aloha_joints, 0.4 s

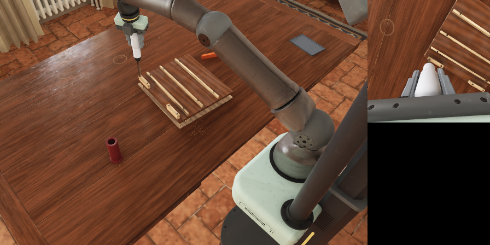R joints -13 55 -11 43 3 79 67, 739 88 231, 6 -9 -99, -87 -50 -1, 34. Torso joints 488. Base. Camera -118 625 963, 47 -43 -77, -68 -74 0
[-0.230, 0.963, -0.195, 0.757, 0.059, 1.382, 1.163, 0.31, 0.488, 0.000, 0.000, 0.000]

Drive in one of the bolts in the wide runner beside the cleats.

[-0.230, 0.959, -0.196, 0.756, 0.058, 1.387, 1.163, 0.22, 0.488, 0.000, 0.000, 0.000]
